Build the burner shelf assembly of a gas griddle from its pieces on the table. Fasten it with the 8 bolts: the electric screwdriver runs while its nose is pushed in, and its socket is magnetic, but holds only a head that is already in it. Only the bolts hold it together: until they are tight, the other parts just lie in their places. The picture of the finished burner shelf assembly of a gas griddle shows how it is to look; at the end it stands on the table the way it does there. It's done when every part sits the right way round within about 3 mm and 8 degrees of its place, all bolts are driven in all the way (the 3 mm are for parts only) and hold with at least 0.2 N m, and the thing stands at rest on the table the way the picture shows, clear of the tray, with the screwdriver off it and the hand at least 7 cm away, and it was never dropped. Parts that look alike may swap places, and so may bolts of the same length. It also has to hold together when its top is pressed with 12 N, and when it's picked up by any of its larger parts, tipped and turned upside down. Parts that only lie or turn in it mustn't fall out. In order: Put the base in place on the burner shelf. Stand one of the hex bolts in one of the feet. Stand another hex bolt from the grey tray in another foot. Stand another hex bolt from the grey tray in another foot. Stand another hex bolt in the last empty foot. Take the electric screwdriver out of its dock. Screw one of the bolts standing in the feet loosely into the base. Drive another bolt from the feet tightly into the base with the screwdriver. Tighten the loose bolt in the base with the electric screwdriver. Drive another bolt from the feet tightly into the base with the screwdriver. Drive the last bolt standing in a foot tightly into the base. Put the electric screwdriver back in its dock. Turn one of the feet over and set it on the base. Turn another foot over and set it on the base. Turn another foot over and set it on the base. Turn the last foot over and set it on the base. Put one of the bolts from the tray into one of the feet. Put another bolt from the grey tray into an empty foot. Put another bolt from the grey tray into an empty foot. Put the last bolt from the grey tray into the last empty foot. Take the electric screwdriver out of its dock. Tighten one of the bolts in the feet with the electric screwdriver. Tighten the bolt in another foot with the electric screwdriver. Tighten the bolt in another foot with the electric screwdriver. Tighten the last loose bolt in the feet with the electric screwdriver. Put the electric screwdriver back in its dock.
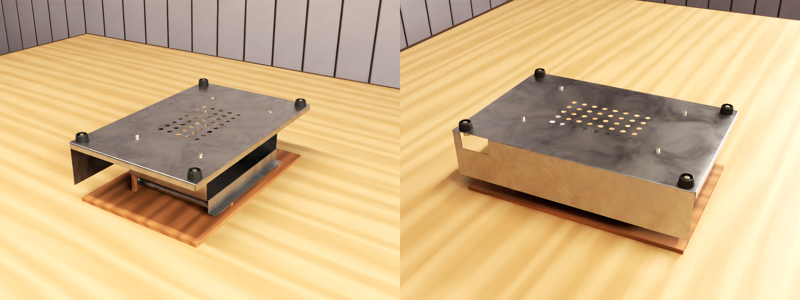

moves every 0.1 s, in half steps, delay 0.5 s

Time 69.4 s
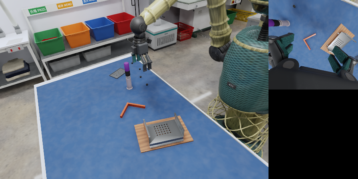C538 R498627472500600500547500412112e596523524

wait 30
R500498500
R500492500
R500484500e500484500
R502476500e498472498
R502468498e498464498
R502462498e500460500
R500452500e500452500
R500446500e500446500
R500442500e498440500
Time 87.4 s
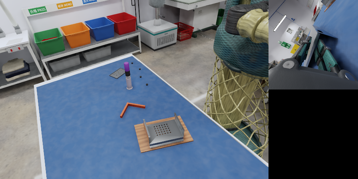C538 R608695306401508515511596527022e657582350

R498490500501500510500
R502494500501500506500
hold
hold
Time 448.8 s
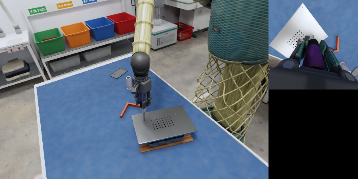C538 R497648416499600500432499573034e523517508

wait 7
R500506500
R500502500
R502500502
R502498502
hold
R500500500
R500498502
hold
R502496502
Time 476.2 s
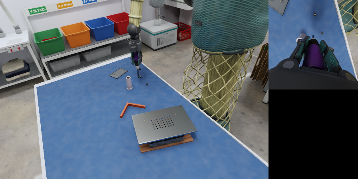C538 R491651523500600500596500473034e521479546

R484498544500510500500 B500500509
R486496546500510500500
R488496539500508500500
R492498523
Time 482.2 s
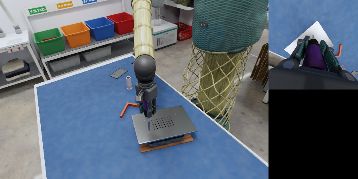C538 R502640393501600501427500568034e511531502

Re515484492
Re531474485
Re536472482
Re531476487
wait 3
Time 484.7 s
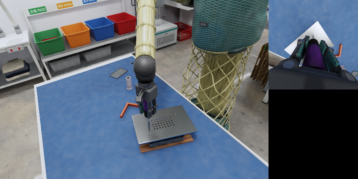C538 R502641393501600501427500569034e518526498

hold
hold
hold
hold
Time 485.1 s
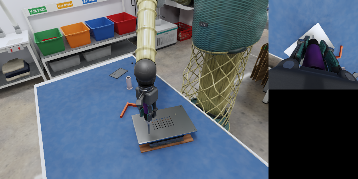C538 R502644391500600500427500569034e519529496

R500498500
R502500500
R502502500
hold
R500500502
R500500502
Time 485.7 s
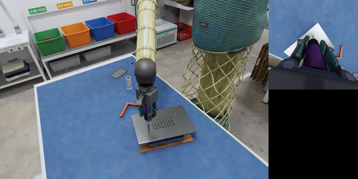C538 R502643391500600500427500569034e519529496

R498500502
R498500500
R500500498
R502500498
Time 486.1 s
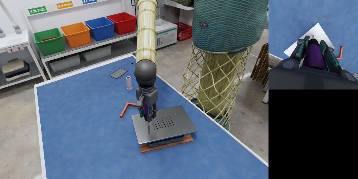C538 R502644391500600500427500569034e519530496

R504500500
hold
R500500502
hold
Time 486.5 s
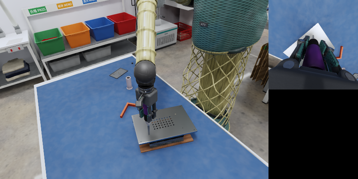C538 R502645391500600500427500569034e518530496

hold
hold
hold
hold
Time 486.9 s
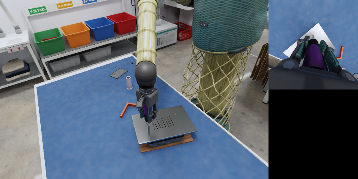C538 R502646391500600500427500569034e519531496

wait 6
Re512494495
hold
hold
R500504502
R498506502
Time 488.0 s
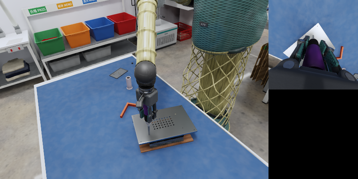C538 R502646391500600500427500569034e519531496

hold
R500506500
hold
R500508500
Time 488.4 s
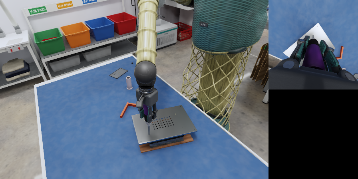C538 R502646391500600499427500569034e520530495

hold
hold
R502506500
R502508500
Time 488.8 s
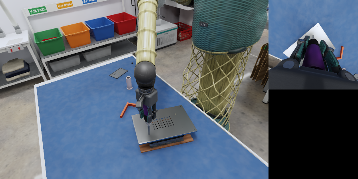C538 R502646391500600500427500569034e520530495

hold
hold
R500508500
hold
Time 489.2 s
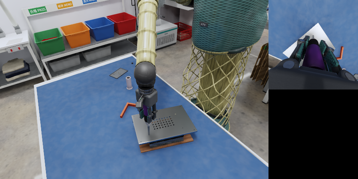C538 R502647391500600499427500569034e520530495

hold
hold
R502508500
hold
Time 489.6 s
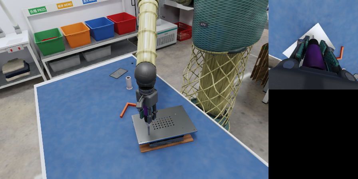C538 R502647391500600500427500569034e520531495

hold
hold
R500508500
hold
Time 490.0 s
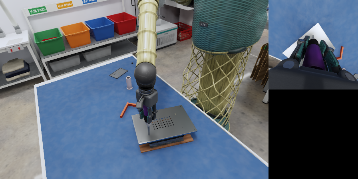C538 R502647391499600500427500569034e520531495

hold
R502508500
hold
R502508500
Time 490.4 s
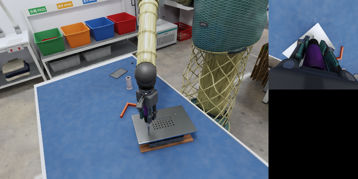C538 R502647391499600500427500569034e520531495

hold
R500508500
hold
R502508500
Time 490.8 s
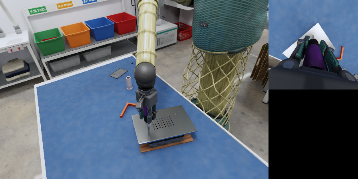C538 R502647391500600500427500569034e520531495

R502508500
hold
R500510500
hold
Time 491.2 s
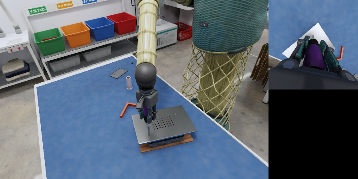C538 R502648391500600500427500569034e520531495

R502508500
R502508500
hold
hold
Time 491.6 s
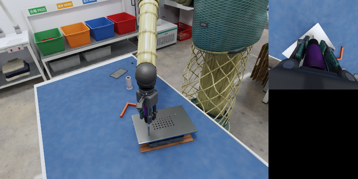C538 R502648391500600500427500569034e520531495

R500508500
hold
R502510500
hold
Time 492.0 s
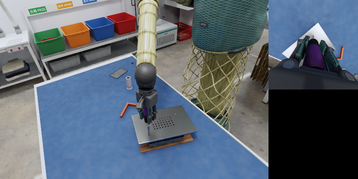C538 R502648391499600500427500569034e520531495

R502508500
hold
hold
hold
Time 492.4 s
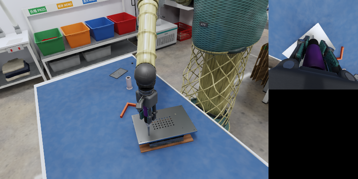C538 R502648391500600500427500569034e520531495

hold
hold
Re508502495
hold
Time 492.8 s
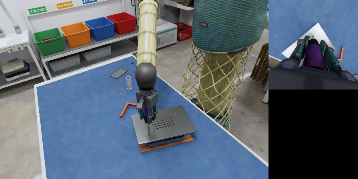C538 R502648391499600500427500568034e520531495

hold
hold
hold
hold
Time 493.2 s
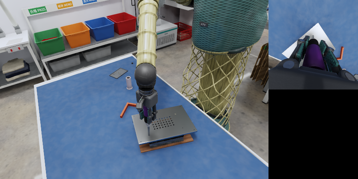C538 R502648391500600500427500569034e520531495

hold
hold
hold
hold
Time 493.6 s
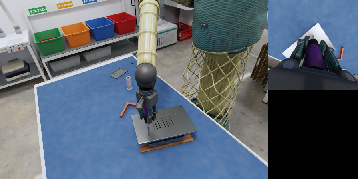C538 R502648391499600500427500569034e521531494

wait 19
R502504500
R502500500e488504505
R502498500
R500500500e483510510
R500500500
R500498500
R500496500
R502496500
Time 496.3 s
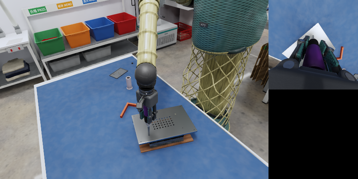C538 R502647391499600500427499569034e520531495

R502494500
R502492500
R500490500
R500486502
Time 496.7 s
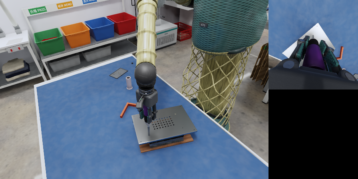C538 R502647391500600500427500569034e519532496

R502482502
R500482502
R497478510
R492474525500502500500
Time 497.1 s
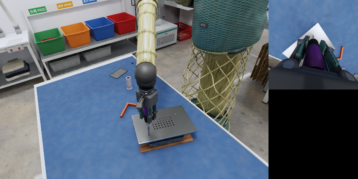C538 R502647391499600500427500569034e519531496

R481478552500512500500
R469484577500526500500
R461490592500546500500
R459494598502564498500
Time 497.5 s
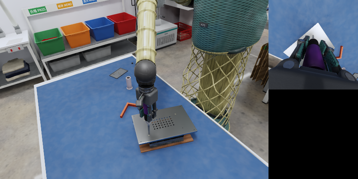C538 R502644391500600500427500569034e518530497

R465496594502580498500
R468494586502588500500
R471492577502592500500
R471492573500592500500
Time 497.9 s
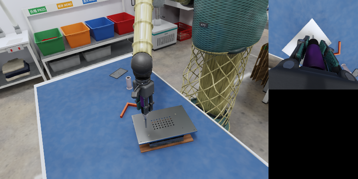C538 R498640402499600499434500575034e515520504

R471496571500590500500
R471496571502590500500
R473496571502592500500
R477494571502592500500
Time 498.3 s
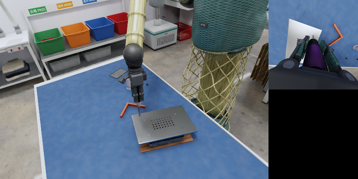C538 R490640422500600499486501599034e514506513

R479496572502592500500
R481498572502590500500
R487500574502590500500
R491502575500590500500e537476488
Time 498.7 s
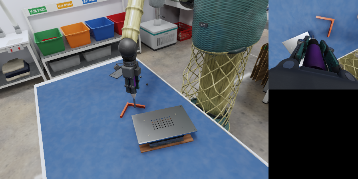C538 R484640438500600499553501585034e519497516

R495502575500590500500
R499504574502590500500
R503508576502590500500
R505508576502590500500
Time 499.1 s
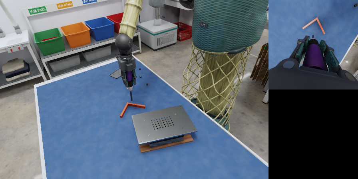C538 R479639454500600500595500531034e526490517

R509508575502590500500e520490498
R515510575502590500500e511490505
R515510575500590500500
R513510573500590500500
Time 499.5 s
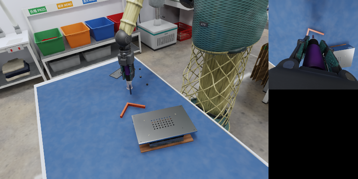C538 R478641470500600500593500463034e532486515

R515510573502590500500e499494506
R515510573502592500500
R515510573500592498500
R515512575500590498500
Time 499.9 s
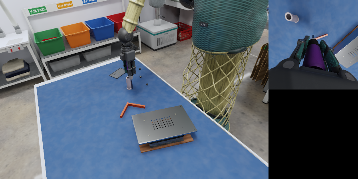C538 R480643487500600500547500412034e536483515

R515512575502590500500e503506494
R513510575502590500500
R515510573502590500500
R516512577500590500500e484506506
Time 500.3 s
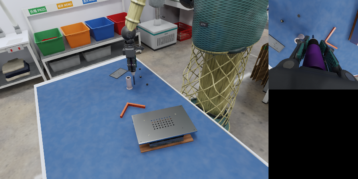C538 R483647505500600500471500404034e536481517

R516514585500584500500
R517514595502580500500
R520514599502564500500
R522514596500544500500
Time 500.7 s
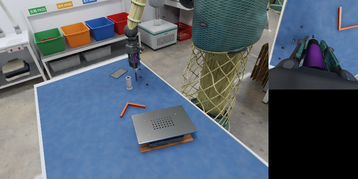C538 R486649519501600500421501438034e535482517

R519514587500526500500
R515512573e422494626
R511514547502502500500
R508518523502500500500e432514629
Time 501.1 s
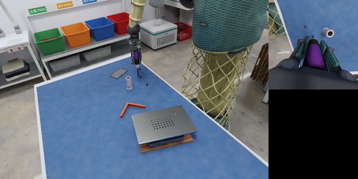C538 R489653538501600500400501500034e528482523

R505514508e450516601
R500504504e480508544
Re499500508
Re504500498
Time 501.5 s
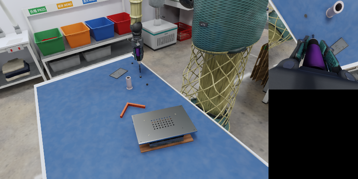C538 R493656557500600499403501523034e509479551

Re504500496
Re502500496
Re502500496
Re502500498
